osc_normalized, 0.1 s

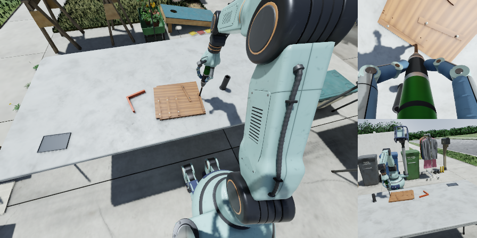R 516 -77 167, -5 9 -99, 100 -1 -5, 28, tips 0 -24 146, 20 9 146, -16 12 146. Base. Head -14 62. Camera 41 195 650, 46 -11 -88, -24 -97 0

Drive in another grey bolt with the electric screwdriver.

[0.023, -0.039, -0.009, 0.073, 0.043, -0.001, 0.82, 0.000, 0.000, 0.000, 0.000, 0.000, 0.000, 0.000, 0.000, 0.000, 0.000, 0.000, 0.000, 0.000, 0.000]
